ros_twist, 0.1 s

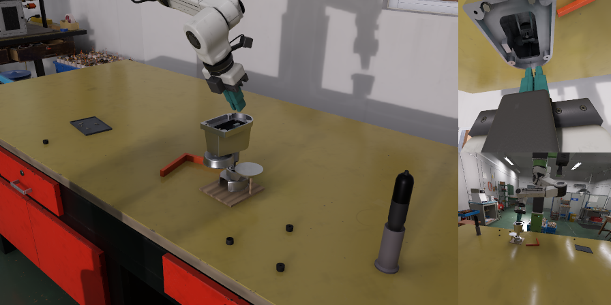R 668 -113 988, 50 -1 -87, 0 100 -1, 6. Base. Camera -126 -796 1346, 67 60 -43, 67 -74 2

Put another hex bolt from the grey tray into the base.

twist: {linear: {x: -0.002, y: -0.011, z: -0.023}, angular: {x: 0.06, y: -0.02, z: -0.03}}
gripper: {position: 0.000}
cmd_vel: {linear: {x: 0.000, y: 0.000}, angular: {z: 0.00}}
